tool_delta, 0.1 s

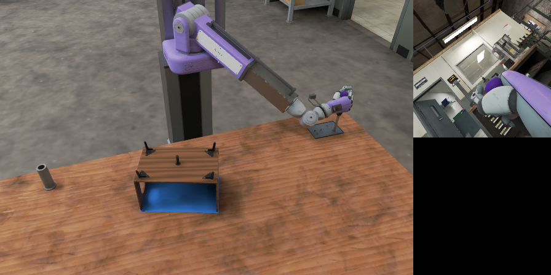R 604 829 1303, 52 -13 84, 79 -31 -53, 0, tips 36 66 101, 19 32 74, 6 29 74, -8 26 69, -20 27 69. Base. Camera 1031, -2 64 77, 100 3 0

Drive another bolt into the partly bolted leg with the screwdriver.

R499498500501500500500t498503498i501498492m500500499r500503483l503500485
